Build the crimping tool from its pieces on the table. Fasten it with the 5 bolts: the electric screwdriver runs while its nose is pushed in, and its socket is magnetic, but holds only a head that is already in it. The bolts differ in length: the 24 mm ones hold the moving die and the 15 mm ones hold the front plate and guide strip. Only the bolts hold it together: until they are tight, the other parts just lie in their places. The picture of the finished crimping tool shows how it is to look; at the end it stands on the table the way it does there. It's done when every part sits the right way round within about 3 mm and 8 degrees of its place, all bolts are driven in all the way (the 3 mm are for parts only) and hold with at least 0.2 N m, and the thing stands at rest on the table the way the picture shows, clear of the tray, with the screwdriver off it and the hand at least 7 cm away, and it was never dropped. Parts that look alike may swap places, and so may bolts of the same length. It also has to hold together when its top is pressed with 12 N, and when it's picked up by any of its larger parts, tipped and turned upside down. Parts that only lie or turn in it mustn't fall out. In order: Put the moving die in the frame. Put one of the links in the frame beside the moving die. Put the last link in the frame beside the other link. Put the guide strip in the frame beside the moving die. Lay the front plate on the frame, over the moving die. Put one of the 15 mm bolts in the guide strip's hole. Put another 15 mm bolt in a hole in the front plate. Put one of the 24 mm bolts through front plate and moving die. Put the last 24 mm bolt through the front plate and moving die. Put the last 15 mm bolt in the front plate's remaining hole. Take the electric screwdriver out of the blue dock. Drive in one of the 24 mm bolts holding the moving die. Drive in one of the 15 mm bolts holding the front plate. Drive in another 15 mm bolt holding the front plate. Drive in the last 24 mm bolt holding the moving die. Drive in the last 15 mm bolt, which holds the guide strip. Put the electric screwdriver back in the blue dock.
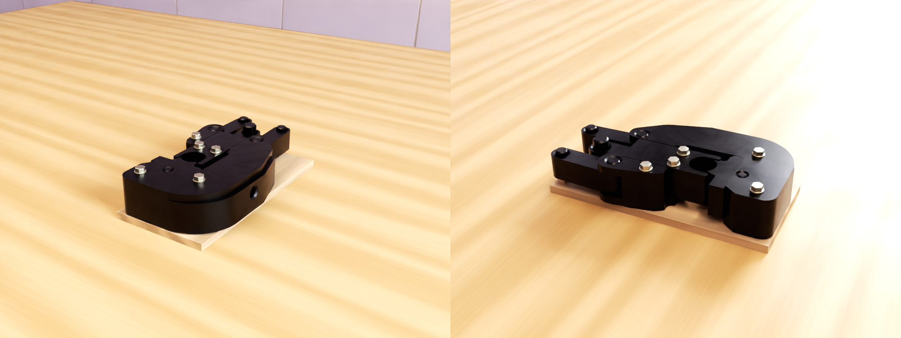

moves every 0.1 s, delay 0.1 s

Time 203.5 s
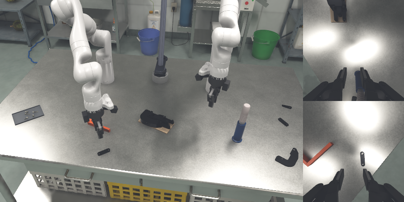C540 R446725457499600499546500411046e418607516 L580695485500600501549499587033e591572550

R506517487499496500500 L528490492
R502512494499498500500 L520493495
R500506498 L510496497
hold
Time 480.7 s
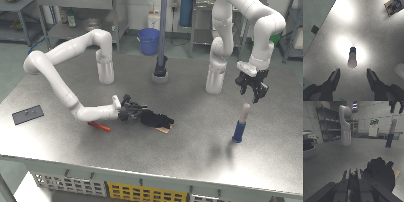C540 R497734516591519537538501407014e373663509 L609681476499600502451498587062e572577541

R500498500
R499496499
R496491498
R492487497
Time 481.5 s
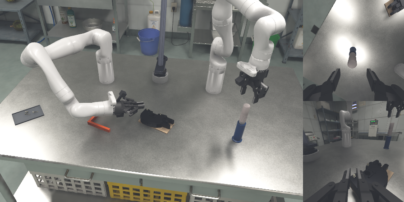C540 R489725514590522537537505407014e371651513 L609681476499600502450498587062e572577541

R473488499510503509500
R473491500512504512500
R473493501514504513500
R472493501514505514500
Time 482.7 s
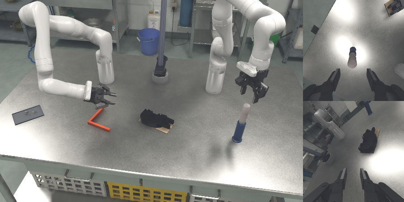C540 R455715514579551533493562422032e379611530 L609681476499600502451498587062e572577541

R472497502512510513500
R472497501511510513500
R472498501511510513500
R472499501511510513500
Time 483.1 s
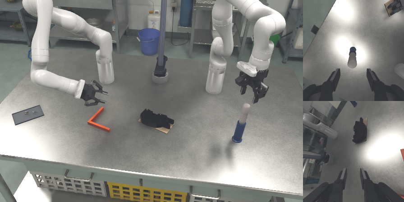C540 R443714515574560531469570436032e383603535 L609681476499600502450498587062e572577541

R472499501511511513500
R472499501510511513500
R472500501510512512500
R472500501509512512500
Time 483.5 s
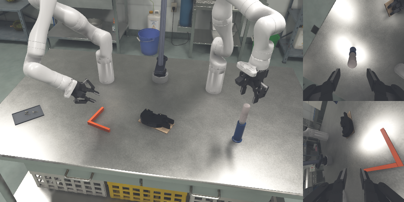C540 R432714515567569528447571454032e388598539 L609681476499600502451498587062e572577541

R472500502509512512500
R472499502509513512500
R473501502509513512500
R472501501508514512500
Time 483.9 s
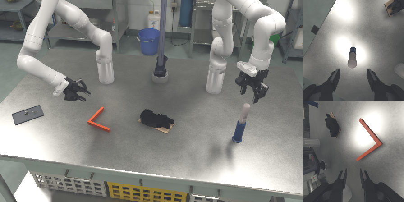C540 R420714515559576525428565475032e391594542 L609681476499600502450498587062e572577541

R472502502508514512500
R471502502508515512500
R473503501507514512500
R472503501506515512500
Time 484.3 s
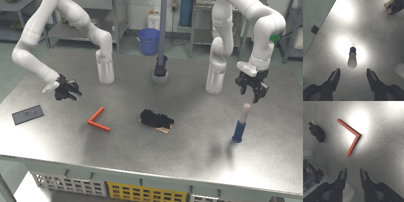C540 R409715515551583522415553498032e394591543 L609681476499600502450498587062e572577541

R472502501506515511500
R471502502506516511500
R472504501506516511500
R472504502505516511500e509497498
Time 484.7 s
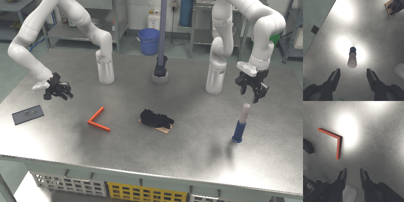C540 R397716515542589519410538522032e397590544 L609681476499600502450498587062e572577541

R472504501504516510500
R472504501504517510500
R471505501504517511500
R472505501503517511500
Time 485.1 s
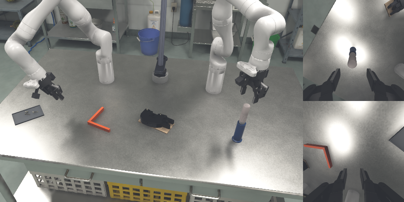C540 R385718514533593515414523546032e399589543 L609681476499600502450498587062e572577541

R472505502502517510500
R472506503502517509500
R472506502502517509500
R471507502502518510500
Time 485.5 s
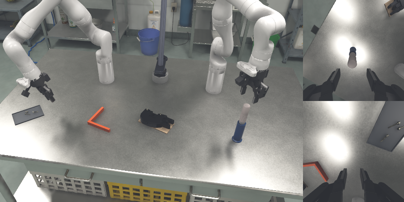C540 R373721515524597510426511567032e400589543 L609681476499600502450498587062e572577541

R472508501501518510500
R472508501500518509500
R472508501500518509500
R472508501499518509500
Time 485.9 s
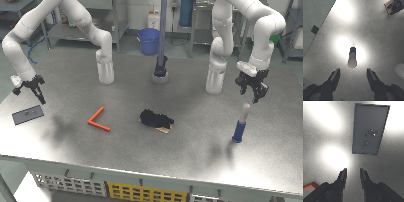C540 R361724514513599506446502584032e400591541 L609681476499600502450498587062e572577541

R473510502499517508500
R474510503498517508500
R478511502498514506500
R483511501499511505500
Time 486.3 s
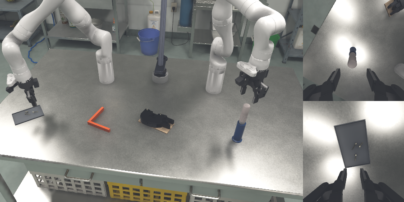C540 R350729514504600502467500594032e399593538 L609681476499600502450498587062e572577541

R489511500499507503500
R494508499499504502500
R497505501
R500502500
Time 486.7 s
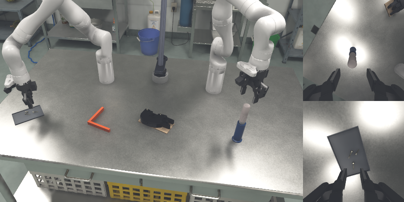C540 R347732514501600500474500597032e397595536 L609681476499600502451498587062e572577541

hold
hold
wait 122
R500500500500500500485
R499503500
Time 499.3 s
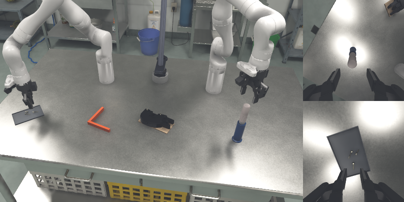C540 R347732514501600500474500596032e397595537 L609681476499600502451498587062e572577541

R499508500500499500500
R498515500
R498518499500498500500
R498519499
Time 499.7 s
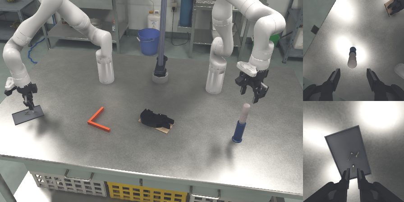C540 R346738514501600501472500596017e394598534 L609681476499600502450498587062e572577541

R499517500
R499512500
R501508500
hold
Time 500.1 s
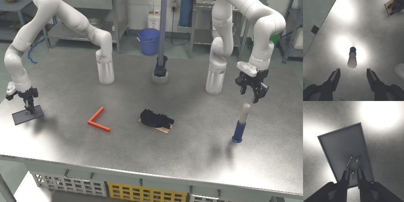C540 R346743514501600501472500596017e392601533 L609681476499600502451498587062e572577541

hold
R500501501500500500491
R500501500500500500491
R500501500500500500491
hold
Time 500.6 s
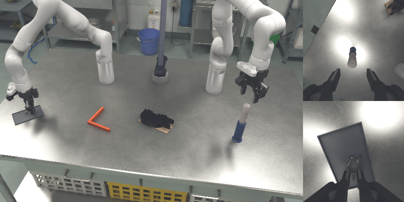C540 R346743514501600500472500596009e392600533 L609681476499600502450498587062e572577541

hold
R500501501
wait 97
R500499500
R500497500
R500491499
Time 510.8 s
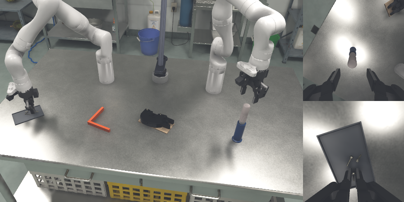C540 R346743514501600500472500596009e392600533 L609681476499600502450498587062e572577541

R501486499500499500500
R504483499500497499500
R509482499501495498500
R515483498501491496500
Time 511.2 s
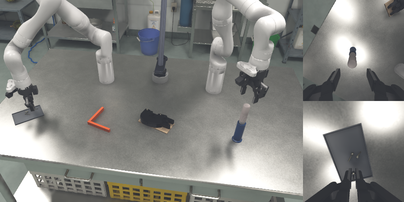C540 R348736514502600501468500595009e395596536 L609681476499600502450498587062e572577541

R522486498501487494500
R527490498501485492500
R529490497500483492500
R530492497499482491500
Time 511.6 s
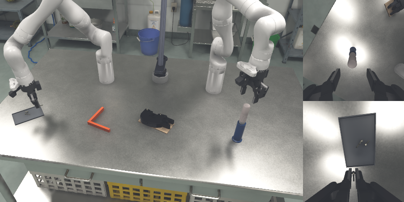C540 R359731513511599503449503586009e397593539 L609681476499600502451498587062e572577541

R531491497499483491500
R532492497499483490500
R531492496498482490500
R530492496498483490500
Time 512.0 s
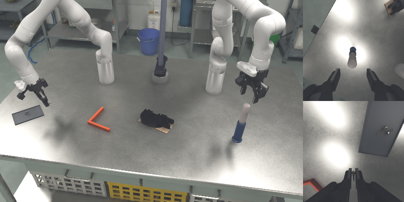C540 R372727513523597506430512570009e396591542 L609681476499600502450498587062e572577541

R531493496497483490500
R531493496496483490500
R531494497496483490500e499500501
R531493496495484490500
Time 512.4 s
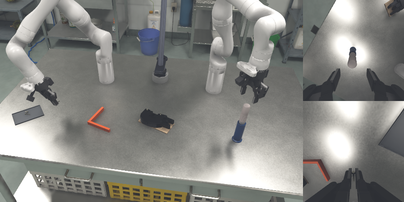C540 R385724512534594509417526550009e395591543 L609681476499600502450498587062e572577541

R531494497495484490500
R530495498495484490500
R531495497494484490500
R531496497493485489500
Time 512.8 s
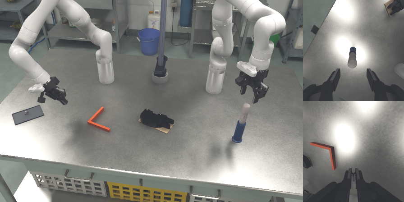C540 R398722512544589511413540527009e394591544 L609681476499600502450498587062e572577541

R532495497493485489500
R531496498493485489500
R531496497492485489500
R531497497492486489500
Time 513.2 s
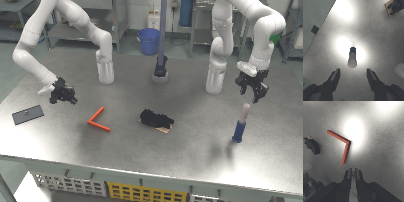C540 R411719511555583513416555503009e391593544 L609681476499600502450498587062e572577541

R532496496491486489500
R530496497491486489500
R530497497490487489500
R531497497490487489500
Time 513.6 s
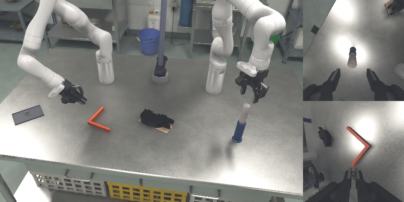C540 R424718510564575516428566479009e387596542 L609681476499600502451498587062e572577541

R530497496489488489500
R530498497489488489500
R530499497489488489500
R531499497489488489500
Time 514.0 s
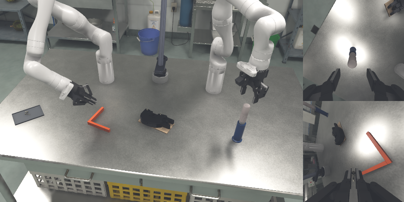C540 R437717509572567517445571456009e383600540 L609681476499600502450498587062e572577541

R531499497488489488500
R531499496488490488500
R530500496488491488500
R530500497487491489500
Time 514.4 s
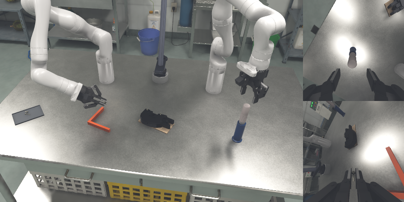C540 R449717509580557519465570437009e378607536 L609681476499600502451498587062e572577541

R530500498486491489500
R531500497486491488500
R530501497487492488500
R530502497486493488500e489526486
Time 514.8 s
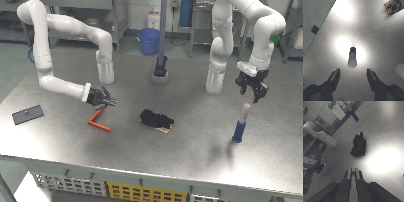C540 R462717508586547520485560421009e372616531 L609681476499600502451498587062e572577541

R530501497486493488500
R530501497486493488500
R530502497485494489500
R530503497485495489500
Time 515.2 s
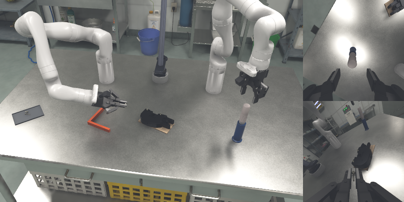C540 R474718507591536520503543410009e369628525 L609681476499600502451498587062e572577541

R530503497485495488500
R530504497485495488500
R531504498485496488500
R530504497485497489500
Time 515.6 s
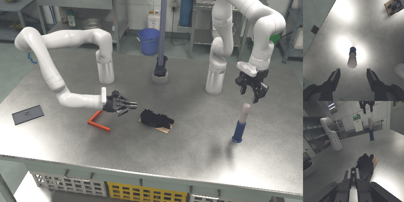C540 R487720506595524521516521404009e366645519 L609681476499600502451498587062e572577541

R527506496486498489500
R523508497488498491500
R518511498491499493500
R511511498494499495500
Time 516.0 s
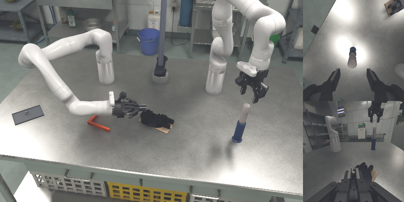C540 R497724505597515521521502402009e366662515 L609681476499600502451498587062e572577541

R505511499
R502507500
hold
hold
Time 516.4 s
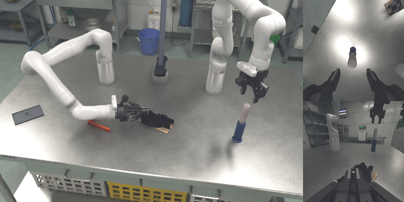C540 R499727505597513521522499402009e367667514 L609681476499600502450498587062e572577541

hold
hold
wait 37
R502500500
R506500501
